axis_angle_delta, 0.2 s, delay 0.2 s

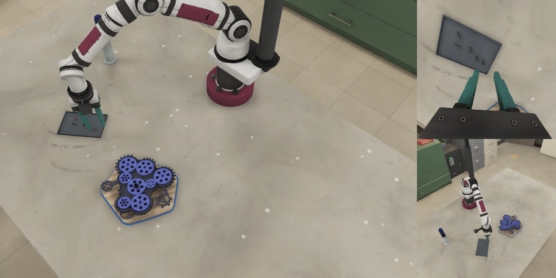R 448 -188 52, -1 1 -100, -83 55 2, 35. Camera 731 574 1024, -42 -39 -82, -68 73 0

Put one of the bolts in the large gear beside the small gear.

position: 0.4 -4.5 -2.0; rotation: -0.48 -0.52 0.70 1.7; gripper: 2.7
